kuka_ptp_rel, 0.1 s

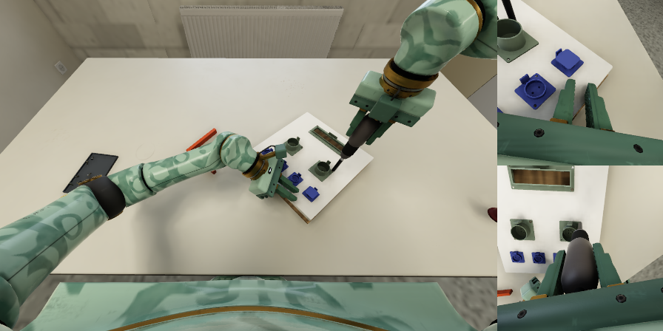R joints 124 56 -108 119 -111 102 -117, 447 -253 201, 0 -1 -100, -57 -82 0, 34. L joints 56 17 -72 98 -112 66 -67, 370 -121 47, -28 -77 -58, -94 35 0, 15. Torso joints 247. Base. Head 0 58. Camera 174 0 507, 53 0 -85, 0 -100 0

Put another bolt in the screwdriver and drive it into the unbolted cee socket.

R: PTP_REL {A1 -0.11, A2 -0.10, A3 0.04, A4 0.05, A5 -0.02, A6 -0.09, A7 0.20}
R: GRIP(0.0)
